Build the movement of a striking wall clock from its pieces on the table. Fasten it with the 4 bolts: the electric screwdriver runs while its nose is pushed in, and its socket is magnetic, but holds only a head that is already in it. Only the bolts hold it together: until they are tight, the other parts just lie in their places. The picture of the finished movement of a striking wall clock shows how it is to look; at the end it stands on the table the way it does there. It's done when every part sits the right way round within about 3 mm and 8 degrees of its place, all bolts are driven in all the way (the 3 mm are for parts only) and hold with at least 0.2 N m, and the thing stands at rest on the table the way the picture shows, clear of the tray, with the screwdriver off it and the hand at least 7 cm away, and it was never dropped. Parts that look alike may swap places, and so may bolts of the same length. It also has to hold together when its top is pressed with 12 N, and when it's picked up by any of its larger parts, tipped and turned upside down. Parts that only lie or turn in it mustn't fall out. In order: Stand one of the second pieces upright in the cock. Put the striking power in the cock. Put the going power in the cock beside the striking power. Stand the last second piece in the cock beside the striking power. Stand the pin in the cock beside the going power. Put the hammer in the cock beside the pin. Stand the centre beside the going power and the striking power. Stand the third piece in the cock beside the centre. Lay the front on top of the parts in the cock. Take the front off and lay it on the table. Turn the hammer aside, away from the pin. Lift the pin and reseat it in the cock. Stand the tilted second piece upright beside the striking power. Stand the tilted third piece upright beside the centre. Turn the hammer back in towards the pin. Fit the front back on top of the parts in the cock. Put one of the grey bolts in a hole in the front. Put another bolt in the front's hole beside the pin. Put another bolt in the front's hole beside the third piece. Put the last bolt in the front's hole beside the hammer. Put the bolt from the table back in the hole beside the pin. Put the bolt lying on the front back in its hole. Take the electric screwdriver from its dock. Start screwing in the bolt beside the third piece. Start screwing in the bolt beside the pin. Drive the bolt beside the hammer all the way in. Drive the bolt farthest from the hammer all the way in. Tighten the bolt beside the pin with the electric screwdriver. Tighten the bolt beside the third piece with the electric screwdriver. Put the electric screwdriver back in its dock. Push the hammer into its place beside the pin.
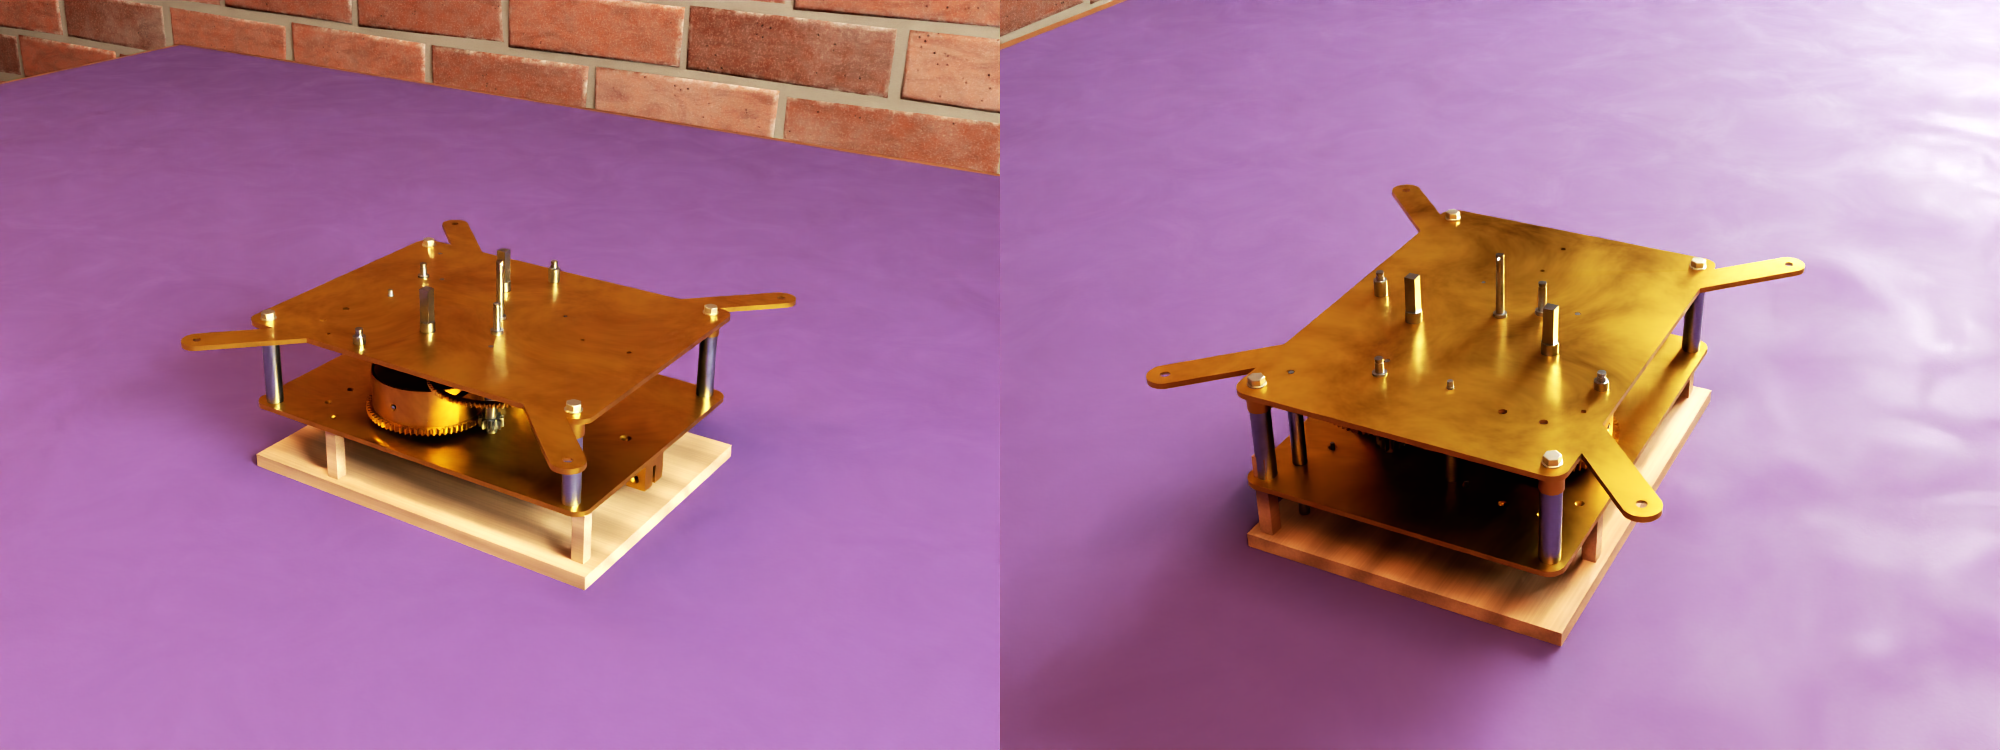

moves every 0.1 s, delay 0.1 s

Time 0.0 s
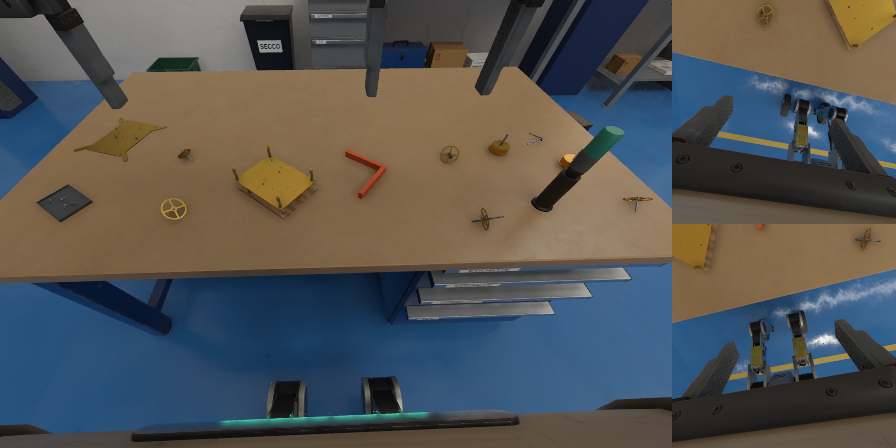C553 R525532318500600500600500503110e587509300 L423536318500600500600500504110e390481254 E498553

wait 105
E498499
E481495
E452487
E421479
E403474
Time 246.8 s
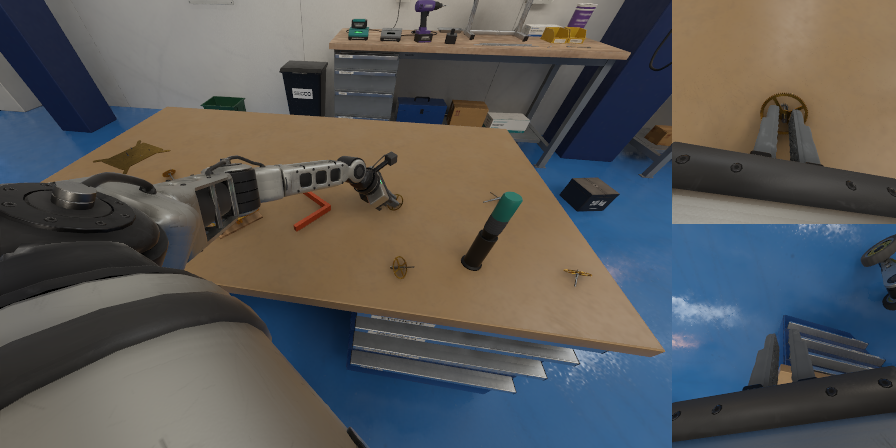C545 R663582238499600500406500465014e617529183 L545622394566570529522519404013e456564333 E542545

hold
hold
hold
hold
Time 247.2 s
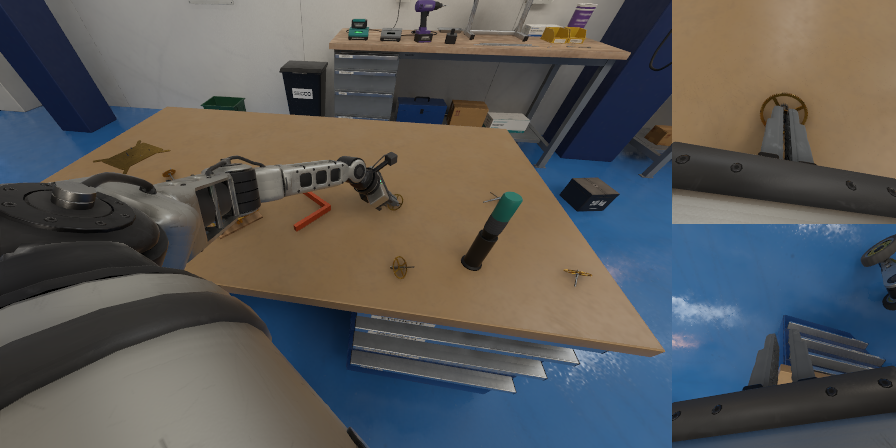C545 R663582238499600500406500465014e617529183 L545622394566570528522519404004e456564333 E542545

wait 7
L500497500
L500491500
L500481500
L499472499
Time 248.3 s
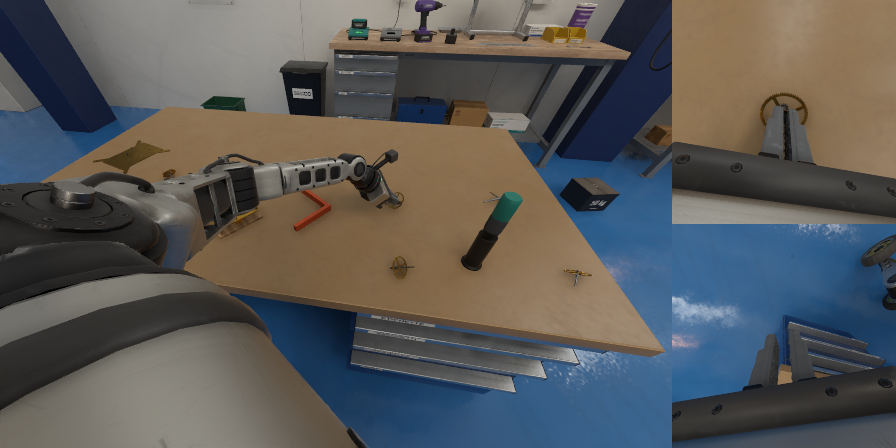C545 R663582238499600500406500465014e617529183 L545619394566570528522519404004e456563333 E542545

L499468499
L500469500
L501477500
L500489500
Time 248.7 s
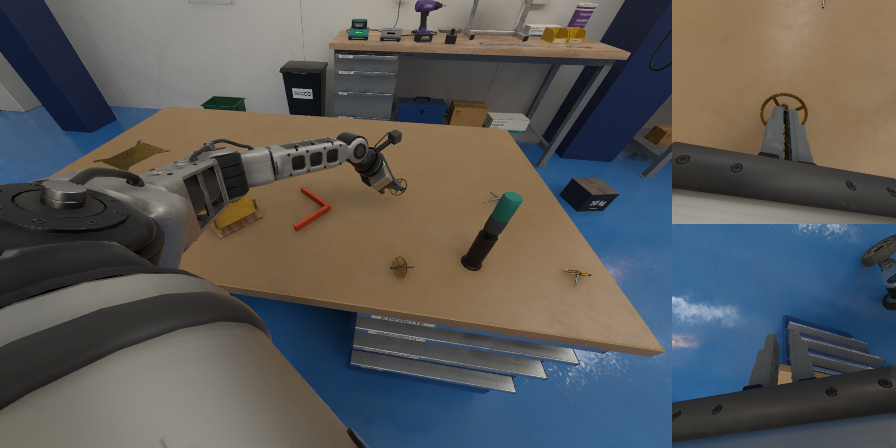C545 R663582238499600500406500465014e617529183 L545606394566570529522519404004e452558335 E542545

hold
hold
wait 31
L501499500
R500499500
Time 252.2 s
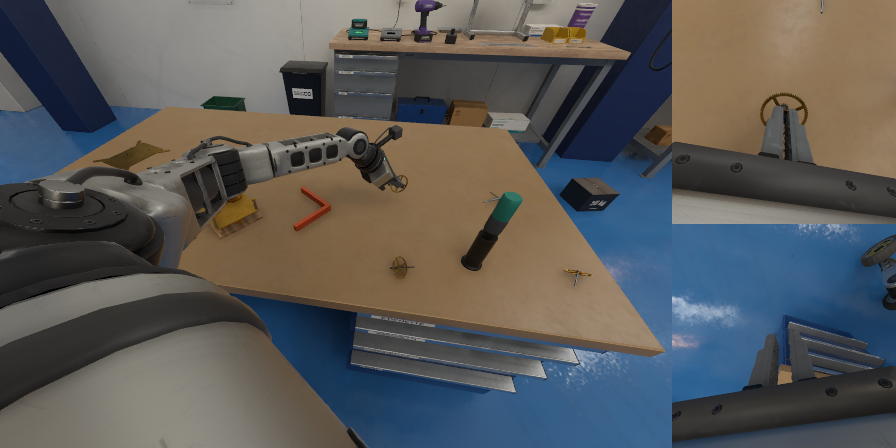C545 R663582238499600500406500465014e617529183 L545605394566570528522519404004e451557335 E542545

Re500505500
R500500500
R500501500e500508501 L500500500e497504503
hold
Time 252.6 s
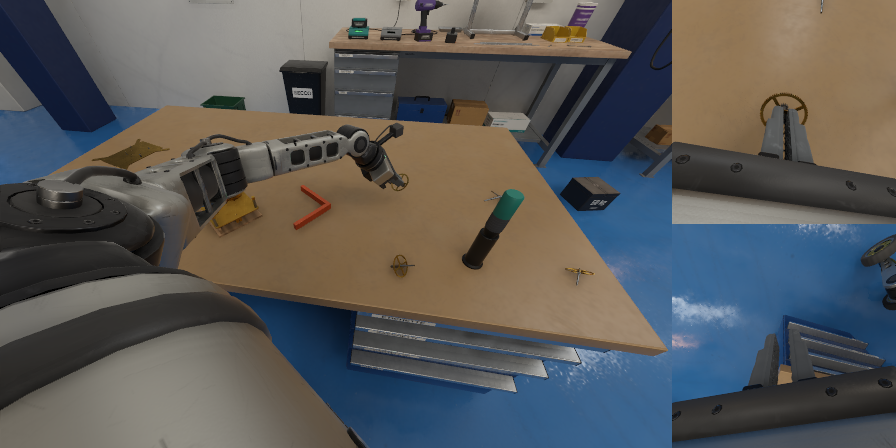C545 R663581238499600500406499465014e617529182 L545603394566570528522519404004e451556336 E542545

hold
L500499500
hold
hold
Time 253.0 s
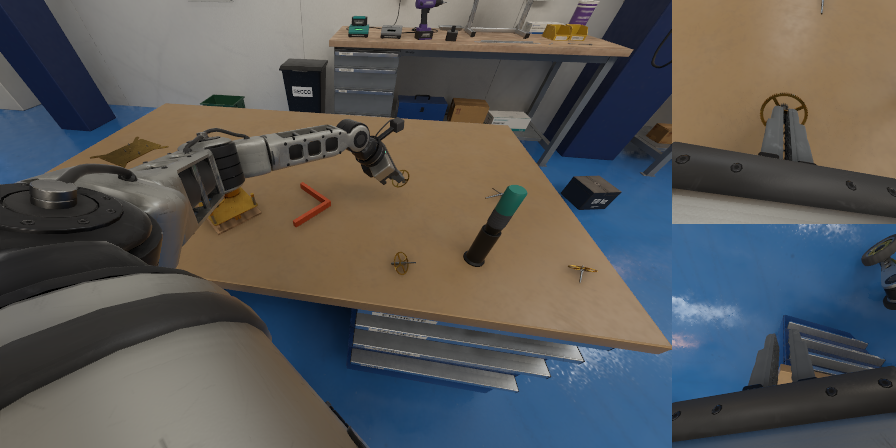C545 R663578238499600500406500465014e617528183 L545600394566570529522519404004e450554336 E542545

hold
hold
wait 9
R498499501500497500500 L496496495499500503500
R493498502500490500500 L488490485497500507500
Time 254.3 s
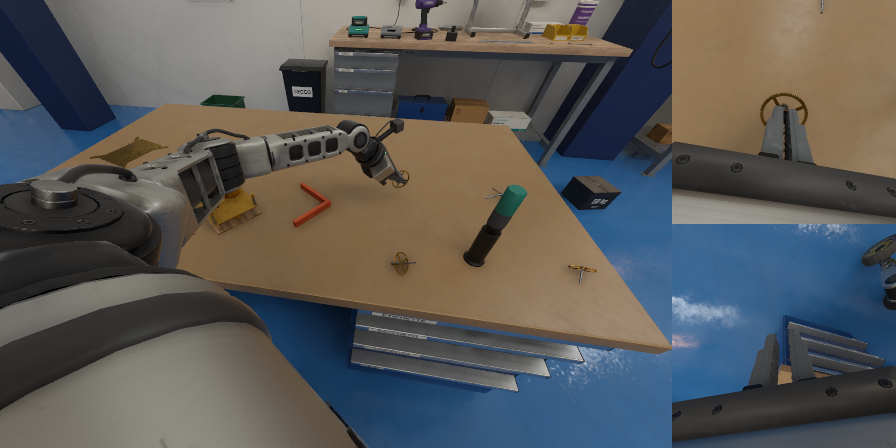C545 R663578238499600500407500464014e617528183 L545600393565570528522518404004e450555336 E542545

R489497502500485500500 L481483477495500511500
R487496502500483500500 L476479473494500514500
R487496503500482500500 L475477471494500515500
R487496503500482500500 L475477469493500515500
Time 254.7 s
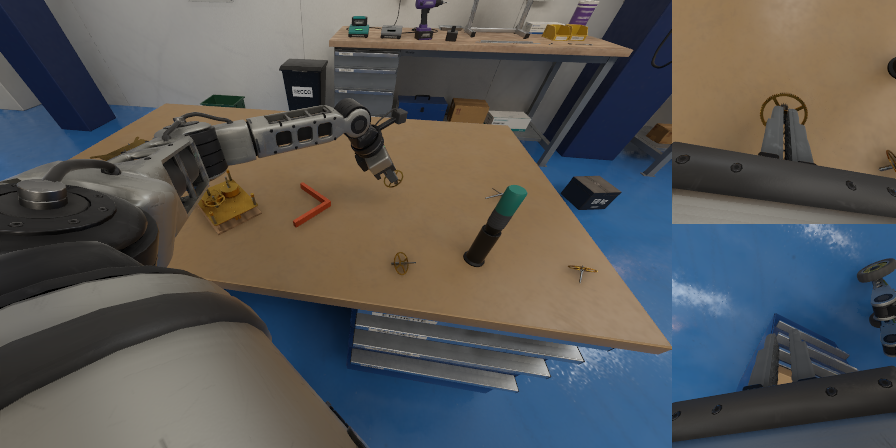C545 R658577239500600500417500444014e617528181 L536593383552582523519515403004e444549337 E542545

R487496503500482500500 L475477468493500516500
R487497502500482500500 L474476467493500516500
R487497503500482501500 L474476466493500516500
R486497504500481501500 L473476467492500516500
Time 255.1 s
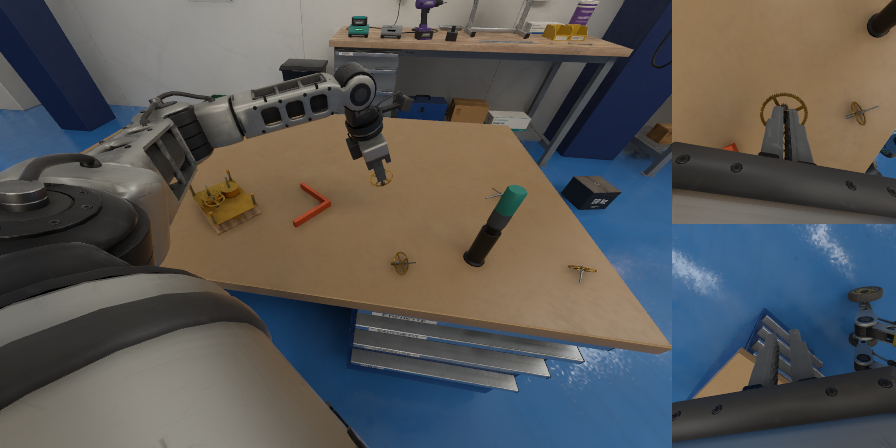C545 R652575240500600500435500424014e617528178 L525582369532594515516510402004e440542337 E542545

R486496504500481500500 L473476467492501516500
R486496502500482500500 L473475466493501515500
R486496502500482500500 L476476468494500514500
R486497503500482500500 L480480472494500513500
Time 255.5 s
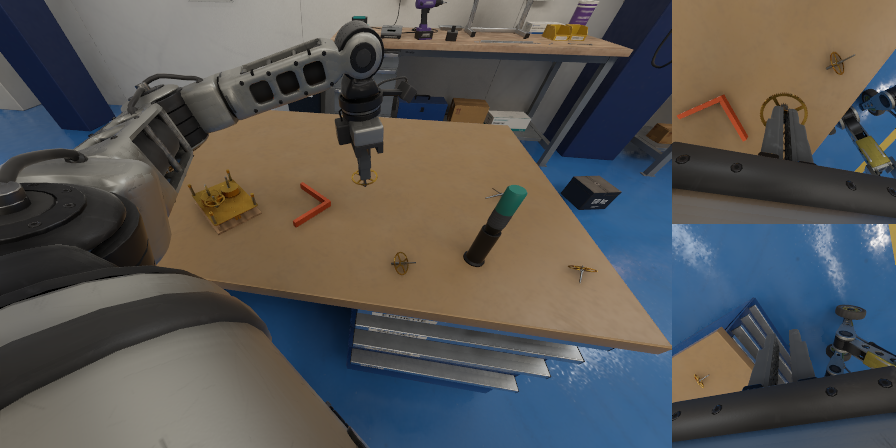C545 R646574242500600500460500409014e616528177 L514572355510599505514504401004e440537338 E542545

R487497504500482500500 L486486481495500509500e504491502
R486497503500482501500e499496498 L494493491
R486497502500482501500
R487496502500482500500
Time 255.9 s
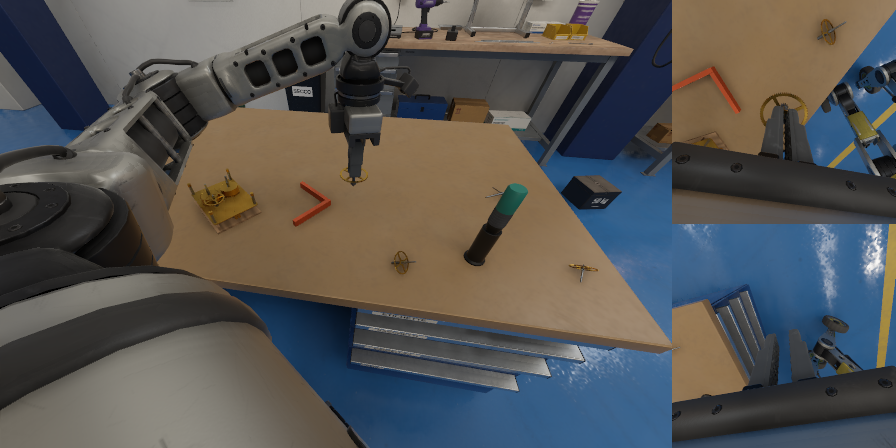C545 R640571243499600500486500401014e616526176 L509566348500600500515500401004e441533339 E542545

R487497502500482500500
R487497502500482500500
R487497503500482500500
R487497504500482500500
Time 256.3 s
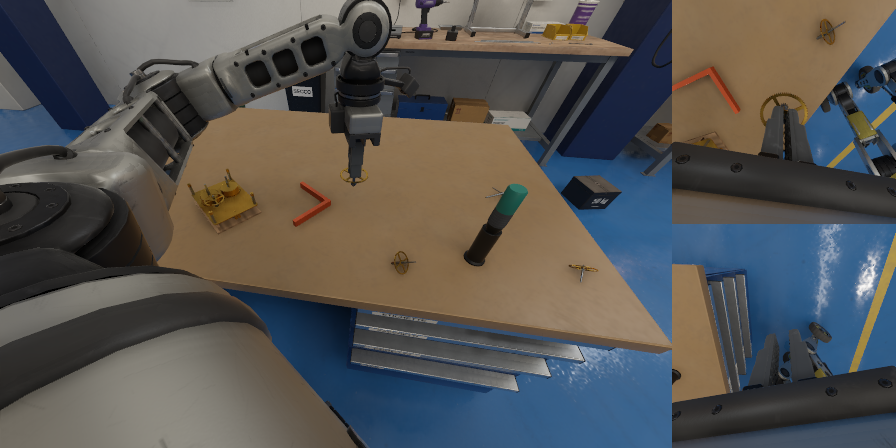C545 R634570244500600500514500401014e616526175 L509566348500600500515500401004e441533339 E542545

R487496504500482500500
R487496503500482500500
R487496503500482500500
R487495503500482500500
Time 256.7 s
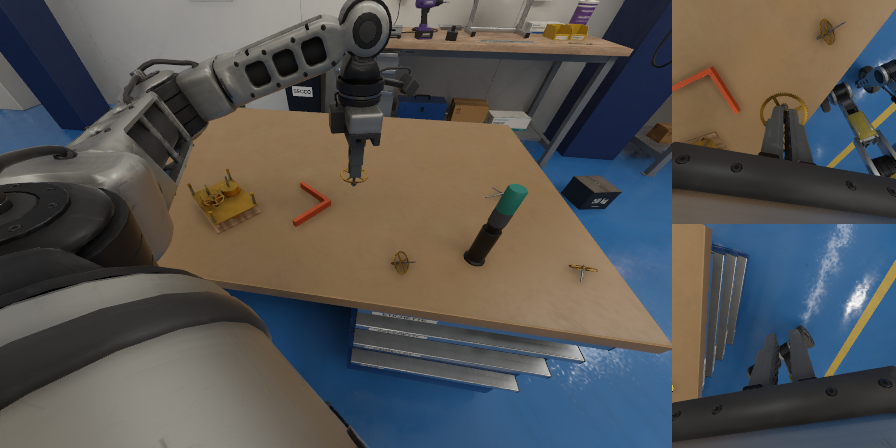C545 R628569246500600500541500409014e616526176 L509566348500600500515500401004e441533339 E542545

R487495502500482501500
R486496502500482501500
R487497502500483500500
R488498502500484500500
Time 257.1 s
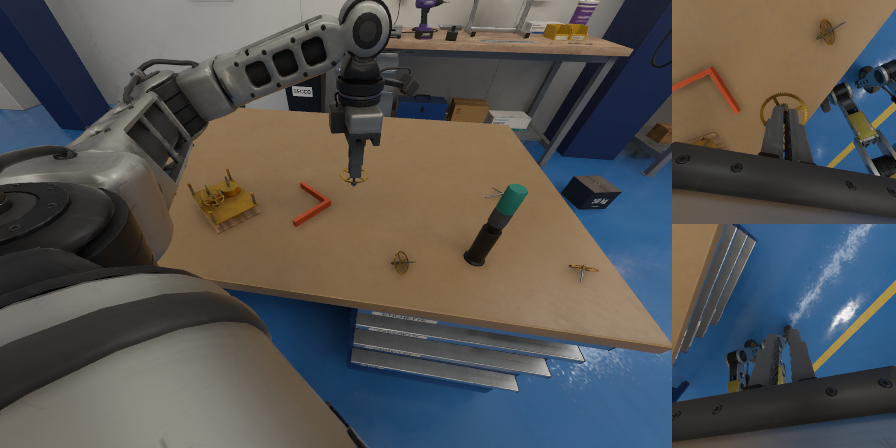C545 R622567247500600500564500423014e616526176 L509566348500600500515500401004e441533339 E542545

R492498502500489500500e500496501
R497499501500495500500
hold
R500501500
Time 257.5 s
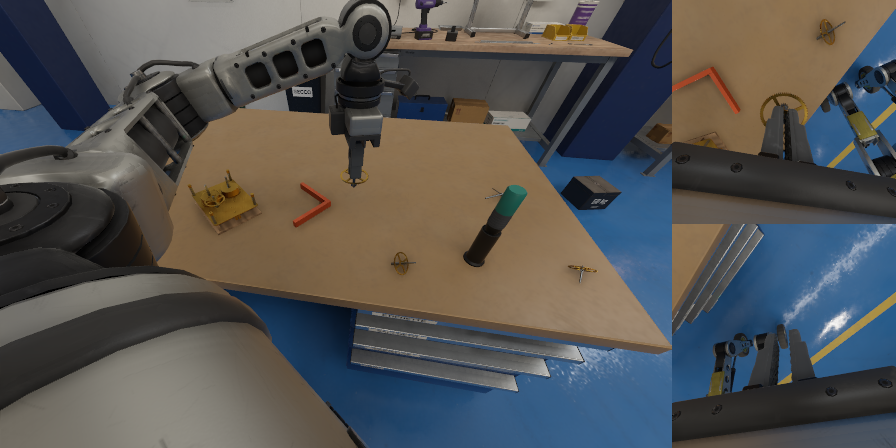C545 R620566247500600500574500433014e616525176 L509567348500600500515500401004e441533339 E542545

hold
hold
B498500501
R499500502 L498500501 B490500506
R498500506500499500500 L493500501500499500500 B476500514
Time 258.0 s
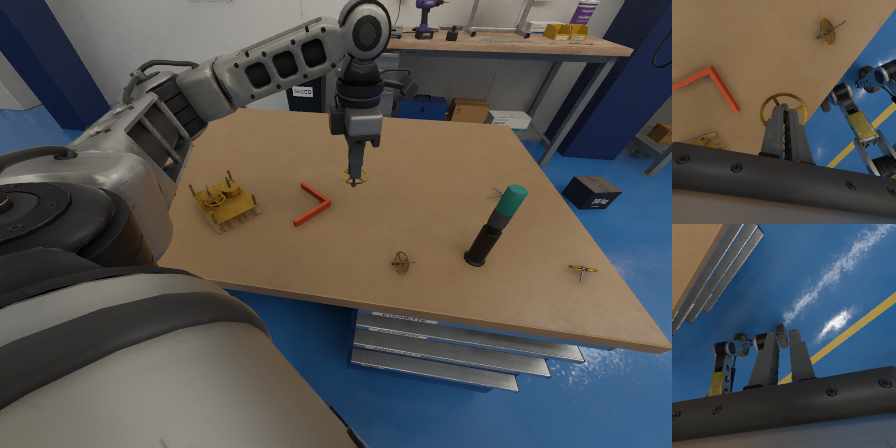C545 R620567247500600500574500433014e616525176 L509567348500600500514500401004e441533339 E542545

R496499510500497500500 L487499500500497500500 B463499522
R495498512500497499500 L484498500501497500500 B452499528
R496499512500497500500 L486499501501497500500 B444498532
R496500511 L488500501500497500500 B440498535
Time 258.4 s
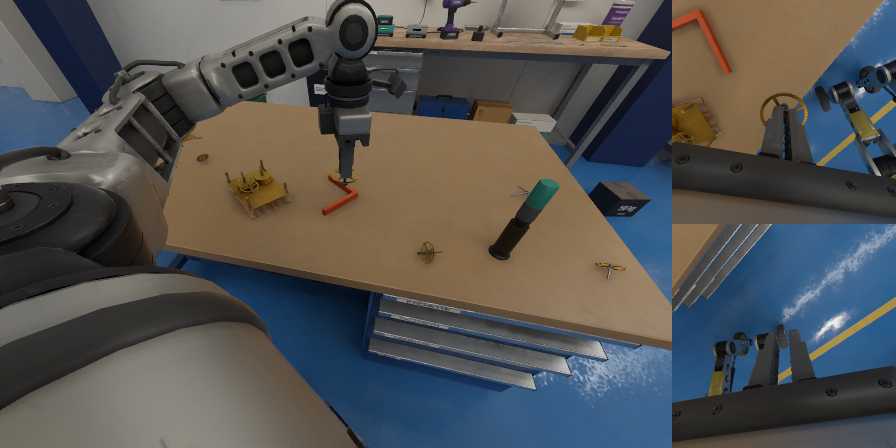C545 R618567252500600500576500435014e618525181 L504567349499600501518501402004e440533340 E542545

R497500507501498500500 L491499500 B439498536
R499500504 L496500501 B442498534
R500500500500500500500 L500500500 B448499530
R502500496500501500500 L505500499 B457499525
